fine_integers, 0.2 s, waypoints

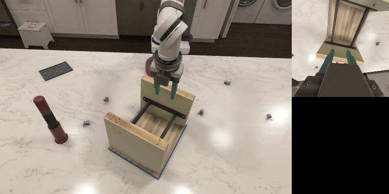R 386 -23 205, -22 8 -97, -37 -93 0, 40. Camera 796 -96 610, -69 2 -72, -1 100 4
38628,-2302,20491,-30251,5792,3614,4000

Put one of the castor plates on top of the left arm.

37942,-192,22796,-31390,1187,3394,2300
